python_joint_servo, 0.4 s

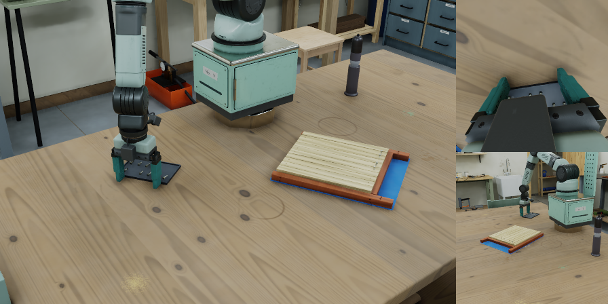R joints 80 60 12 104 -34 19 13, 160 -465 14, 1 -1 -100, -81 -59 0, 94. Camera 1258 -960 778, -71 50 -50, 58 82 0
arm.servo_j([1.390, 1.045, 0.215, 1.818, -0.589, 0.328, 0.220])
arm.gripper.move(0.094)

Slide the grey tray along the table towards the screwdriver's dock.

arm.servo_j([1.384, 1.028, 0.188, 1.878, -0.597, 0.287, 0.230])
